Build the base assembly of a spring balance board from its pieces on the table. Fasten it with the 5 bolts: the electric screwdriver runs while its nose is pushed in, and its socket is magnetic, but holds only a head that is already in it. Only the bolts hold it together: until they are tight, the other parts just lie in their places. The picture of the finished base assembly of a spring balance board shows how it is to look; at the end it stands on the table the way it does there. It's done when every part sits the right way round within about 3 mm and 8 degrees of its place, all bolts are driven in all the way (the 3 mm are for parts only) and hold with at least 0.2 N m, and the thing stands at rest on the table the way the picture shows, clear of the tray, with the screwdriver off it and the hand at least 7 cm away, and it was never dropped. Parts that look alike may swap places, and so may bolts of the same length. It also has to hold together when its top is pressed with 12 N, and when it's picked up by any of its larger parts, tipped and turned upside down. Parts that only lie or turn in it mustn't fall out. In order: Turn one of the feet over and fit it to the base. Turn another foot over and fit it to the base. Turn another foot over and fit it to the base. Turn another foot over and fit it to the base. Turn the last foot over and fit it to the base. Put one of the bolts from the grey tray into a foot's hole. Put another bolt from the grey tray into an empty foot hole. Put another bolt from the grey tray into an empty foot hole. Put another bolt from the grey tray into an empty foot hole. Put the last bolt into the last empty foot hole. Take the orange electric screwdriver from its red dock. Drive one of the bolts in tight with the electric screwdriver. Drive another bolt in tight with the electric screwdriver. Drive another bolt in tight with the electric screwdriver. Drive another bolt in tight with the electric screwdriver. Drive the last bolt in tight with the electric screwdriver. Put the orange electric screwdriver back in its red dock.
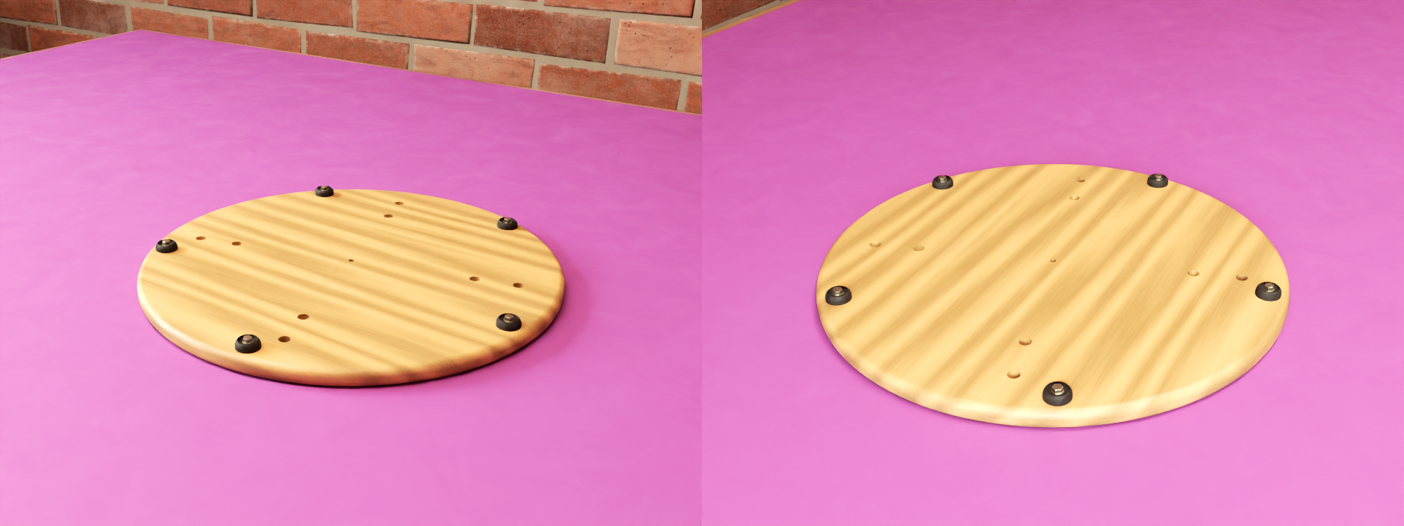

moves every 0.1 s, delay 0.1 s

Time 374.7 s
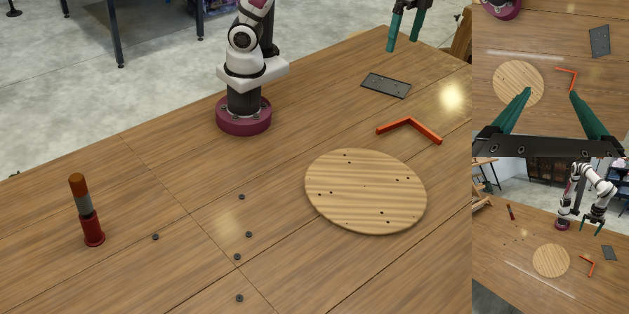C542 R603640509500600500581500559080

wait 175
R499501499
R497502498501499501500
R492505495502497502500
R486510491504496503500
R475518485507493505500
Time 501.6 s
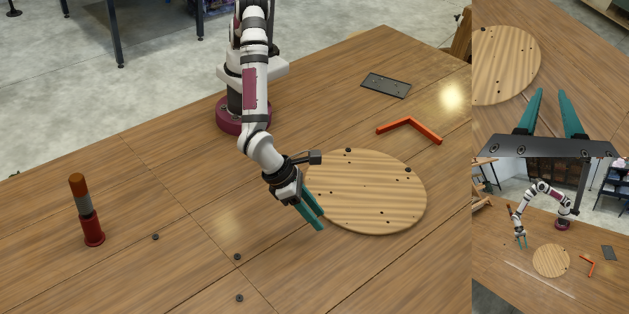C542 R544697414560579487480500402032

R463503469496515488500
R464504469495515488500
R464506469494515488500
R463507469494514488500
R463509469493514489500
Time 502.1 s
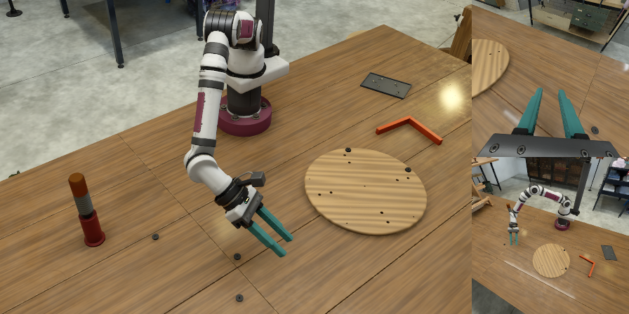C542 R524699398570562465455500411032

R463511468492515489500
R466516470492515490500
R470520473493514491500
R479519481495510494500
R489516490496506497500
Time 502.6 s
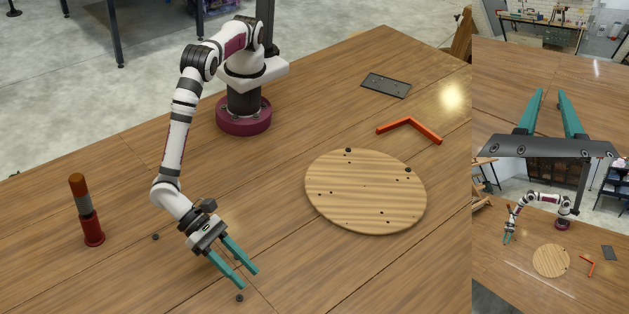C542 R503707381568541439433500426032

R496511496498503499500
R500506498
hold
hold
hold
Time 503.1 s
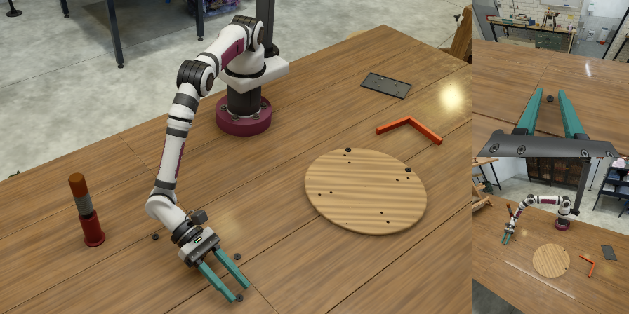C542 R501710379566538436430500428032

hold
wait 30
R500500500500500500492
R500501500
hold
hold
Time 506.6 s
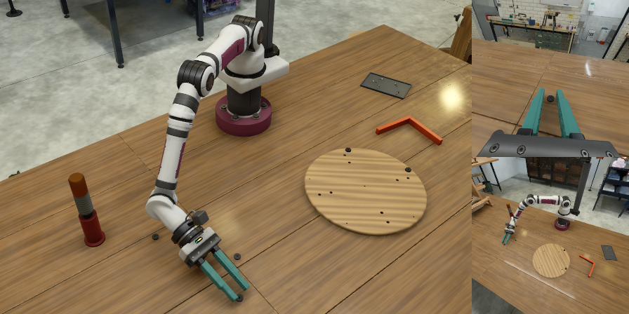C542 R501711379566538436430500428024

R499500500
R499501499
hold
R500502499
R500502500
R500502500
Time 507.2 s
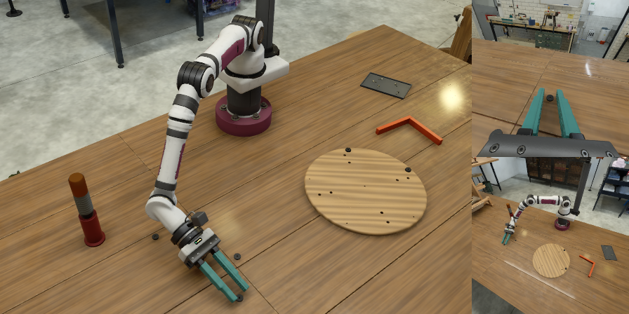C542 R501711379566538436430500428024

R500503500
R500503500
R500502500
R500502500
R500503500
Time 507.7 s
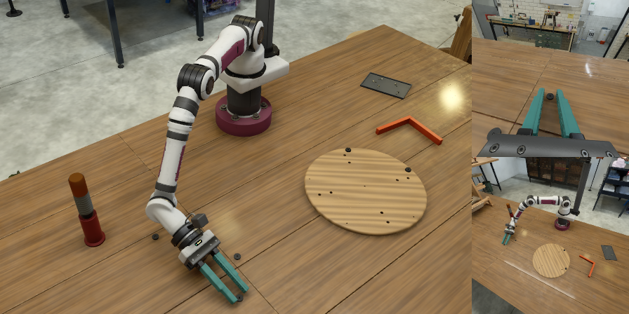C542 R501712379566538436430500428024

R500503500
R500503500
R500502500
R500503500
hold
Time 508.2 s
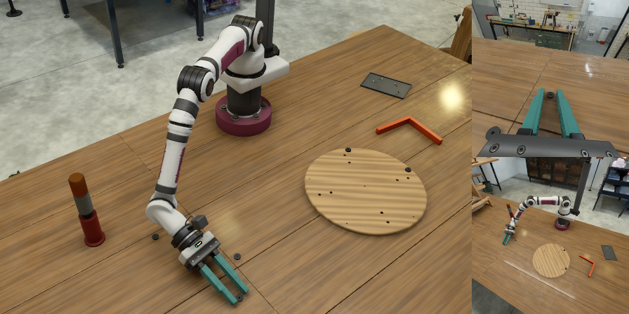C542 R501713379567538436431500428025

R500500500
hold
hold
hold
hold
hold
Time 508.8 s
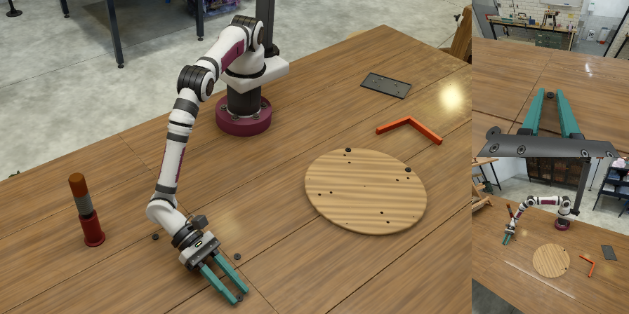C542 R501713379566538436430500428024

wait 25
R500500500500500500497
hold
R500500500500500500497
hold
R500500500500500500497
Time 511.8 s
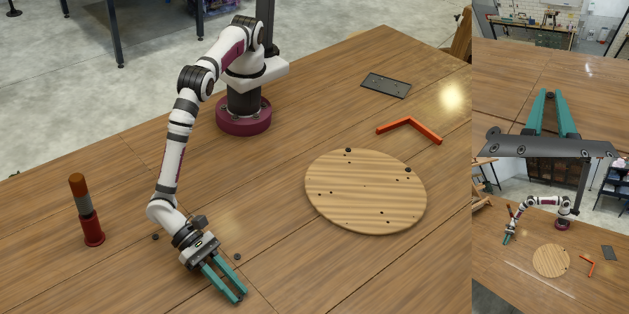C542 R501713379566538436430500428019

hold
R500500500500500500497
hold
hold
hold
hold
R500500500500500500497
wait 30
R500499500
R501497501
R504493504502498503500
R507490507505496506500
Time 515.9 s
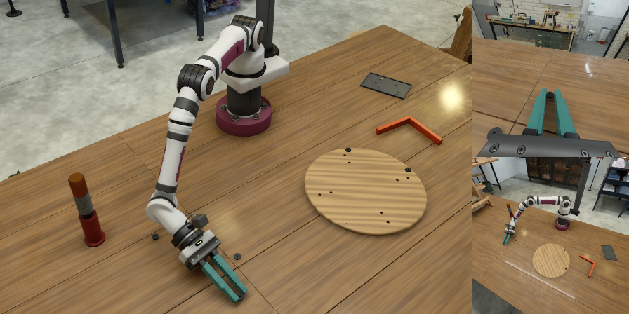C542 R501713379566538436431500428016

R512489510508494509500
R517490513510492511500
R519492515511491513500
R519492516510491514500
R519494516510491515500
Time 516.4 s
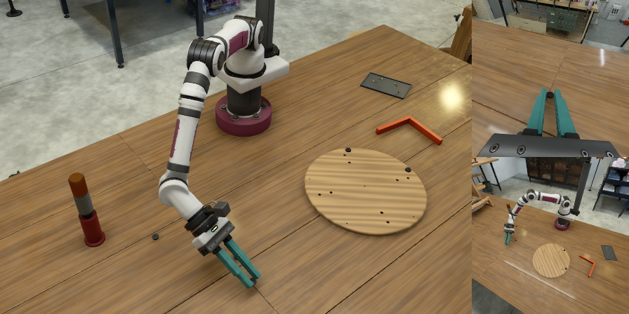C542 R510707386563562454441499419016

R519495516510490515500
R519496516509490514500
R519496516509491515500
R519496515508491516500
R519496514508491515500
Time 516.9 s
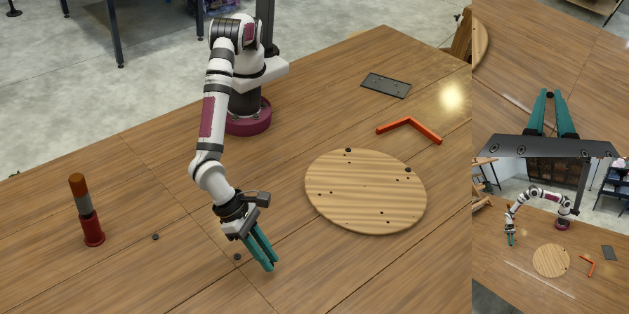C542 R520705395548584475455499411016

R520497515508491515500
R520497515507491516500
R520498515506491516500
R519499515505491516500
R519499516505491516500
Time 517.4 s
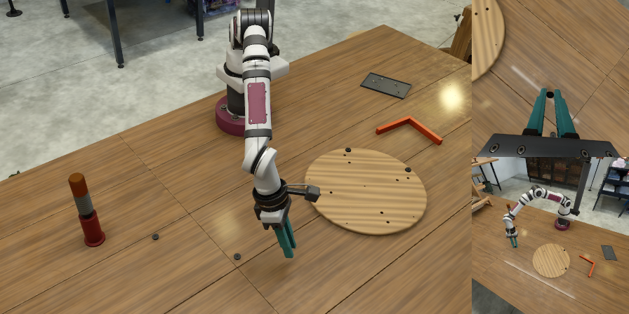C542 R530704401527596490469499405016

R519499516505491517500
R519499517504491517500
R519500517503491517500
R519499516503491516500
R519500515502491516500
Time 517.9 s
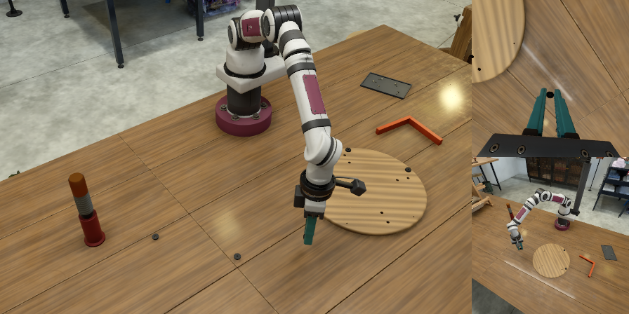C542 R540703410497600500485499401016

R519500515502491517500
R519501516501492517500
R519502516500492517500
R519502515500491517500
R519502515500491517500
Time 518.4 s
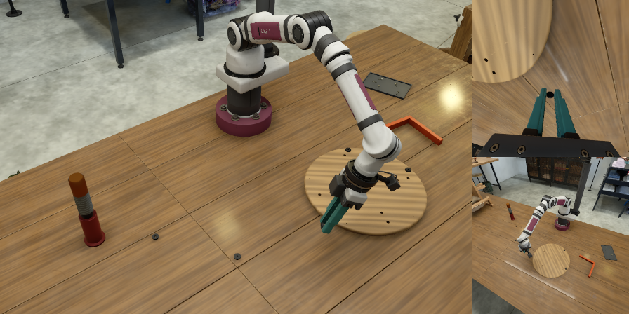C542 R551704418466594499501499400016

R519503516499491517500
R519503517498491517500
R518503517498492517500
R517505516497492517500
R517508515497492516500
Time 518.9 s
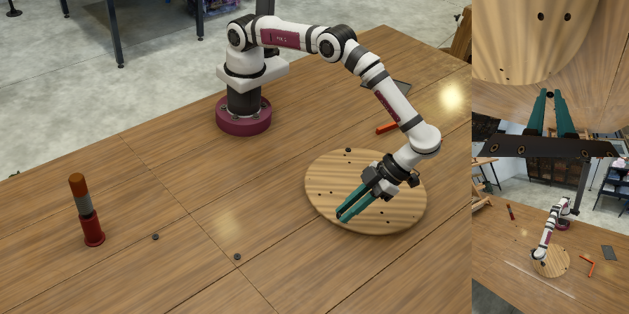C542 R561705426439578489517500401016

R515511514497492514500
R513513512497493512500
R508511507498496507500
R503508502
hold
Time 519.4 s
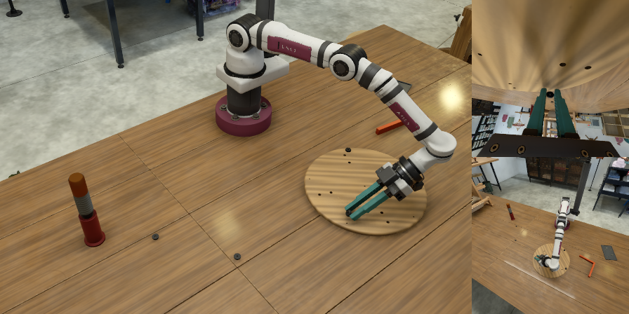C542 R568711432426564479528500404016

R501502500
hold
hold
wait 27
R500500500500500500510
hold
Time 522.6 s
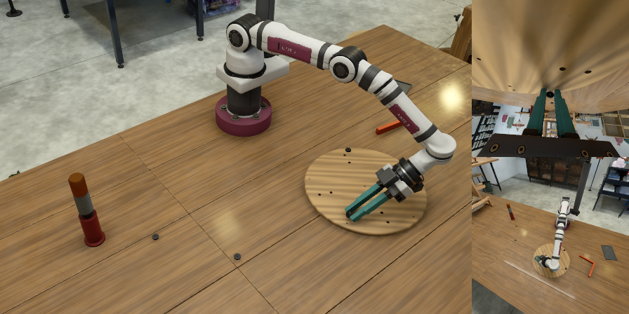C542 R568712432426564479528500404016

hold
hold
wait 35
R500499500
R500498500500502498500
R500496500501505494500
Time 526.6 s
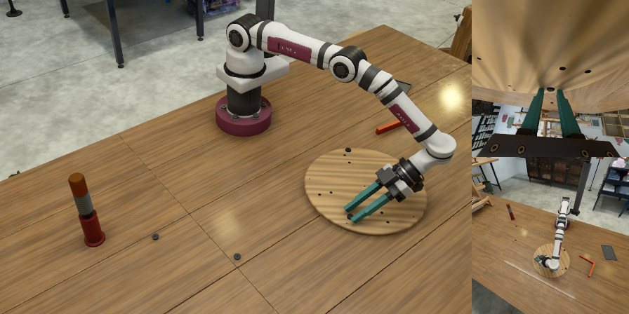C542 R568711432426564479527500404026

R500496500503508490500
R500497500503510487500
R500497500503511486500
R500497500502512485500
R501498500502512485500
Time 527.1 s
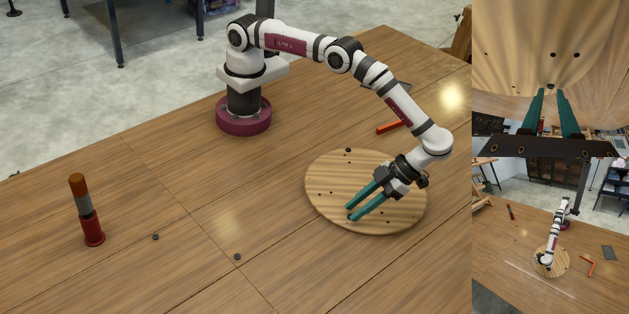C542 R568709432441581494509499400026

R500498501501512485500
R500499500500512485500
R500499500500512485500
R500500501499512485500
R500500501499511486500
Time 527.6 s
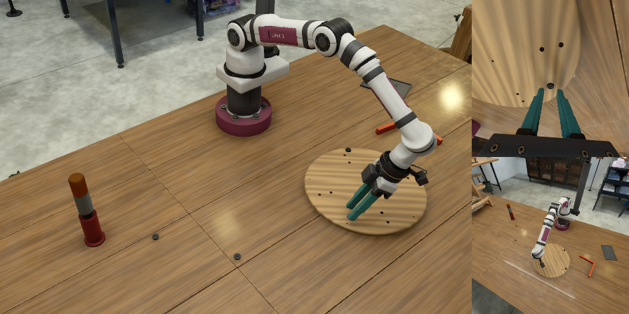C542 R568709432463593503489499401026

R500501500498510487500
R501502500499507491500
R501502500500504495500
hold
R500501500
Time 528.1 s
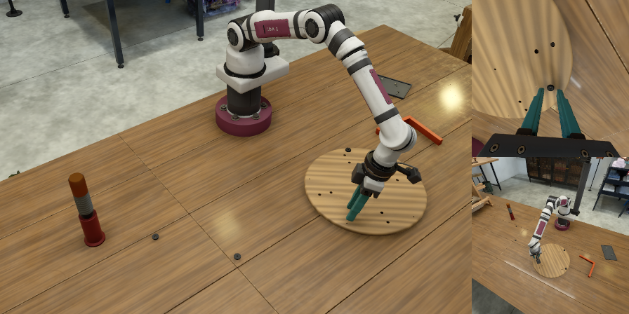C542 R568710432479598505476500403026

hold
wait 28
R500501500
R500503500
R500506500
R499506500
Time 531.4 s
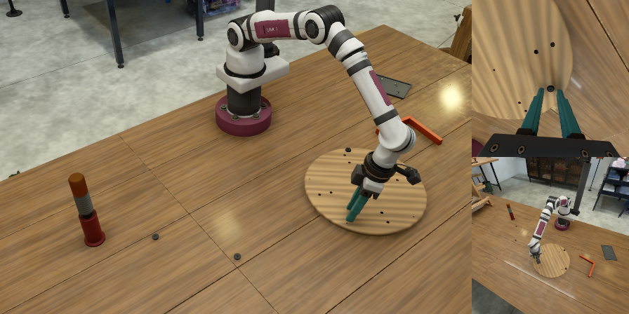C542 R568711432479598505476500403026

hold
R500501500
hold
R500500500499500500497
hold
R500500500500500500500
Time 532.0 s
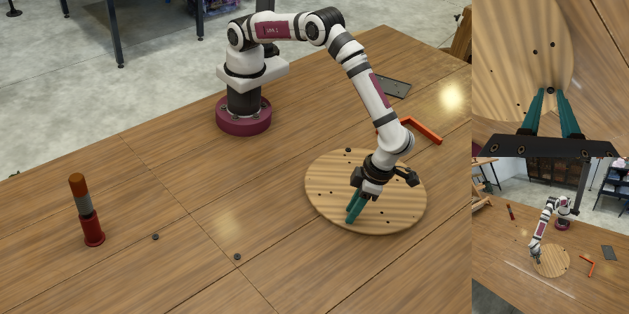C542 R568712432479598505476500403026

R500500500500500500497
R500500500500500500500
R500500500500500500497
hold
R500500500500500500497
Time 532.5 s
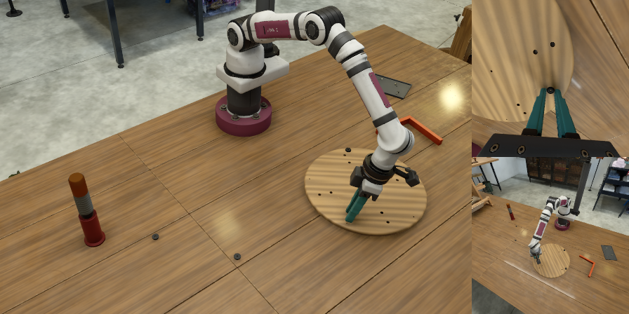C542 R568712432479598505476499403017

hold
R500500500500500500497
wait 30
R499499499
R498498496
R495497492
R494498490
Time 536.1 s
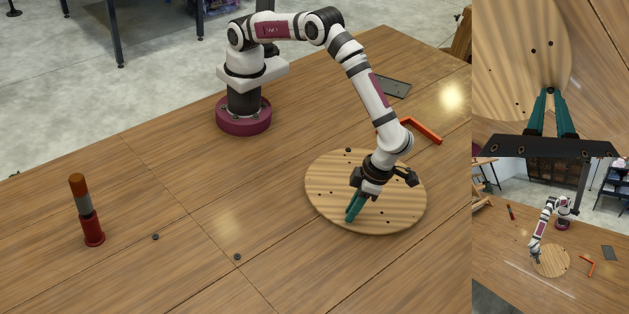C542 R567712431479598505476499403016

R495500491
R496501493
R498502497
hold
R500501500
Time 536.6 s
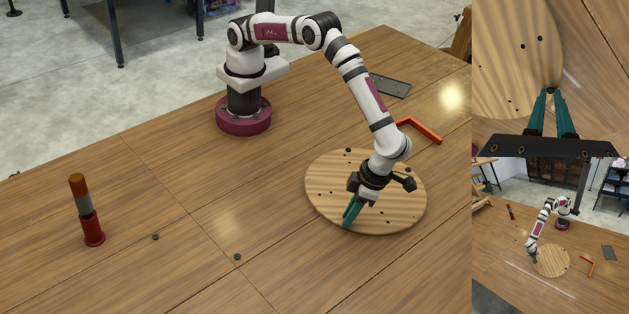C542 R565712427479598505476500403016

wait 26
R500500500500500500508
hold
hold
hold
hold
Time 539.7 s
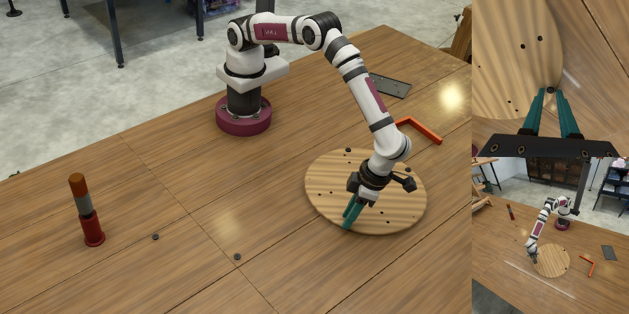C542 R565712427479598505476499403024

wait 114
R500499500
R500498500
R498496498500500498500
R493492495499501495500
R487488491498501491500
R480487486496502487500
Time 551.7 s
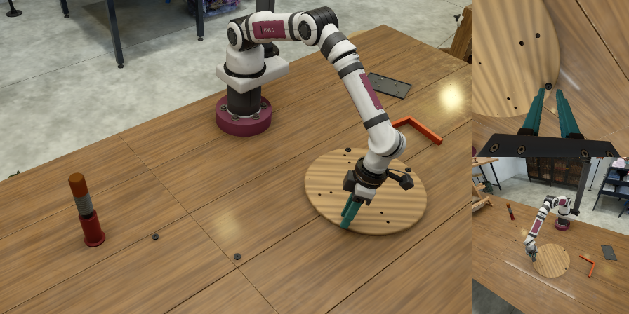C542 R563709426484599504475500403024

R475489483496503483509
R473492483496503481500
R473494483495502481500
R472496484495502482500
R470496485495503483500
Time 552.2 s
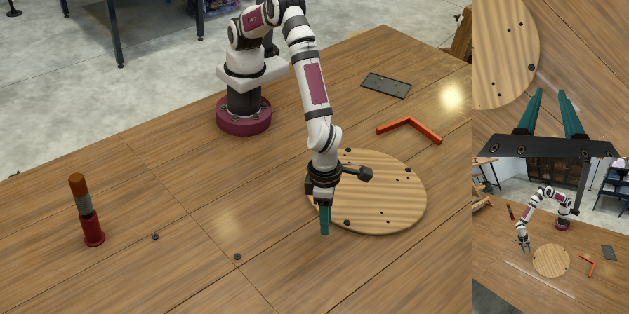C542 R549705418517598495472500404033

R469496486494503483500
R469497487494502482500
R470499488494502482500
R470500490494503482500
R468501491494503482500
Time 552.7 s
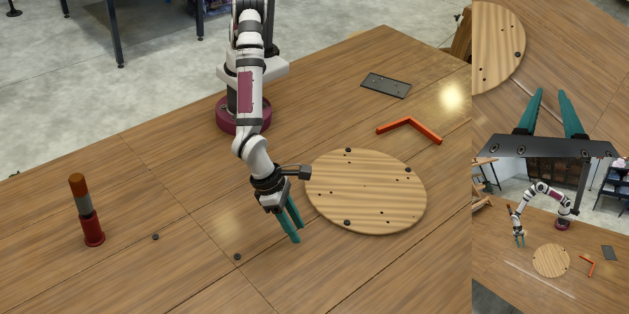C542 R533703411547587483467500406033

R467501490493502482500
R467502491493502483500
R467502492493502483500
R468503493493502482500
R468506494493503482500
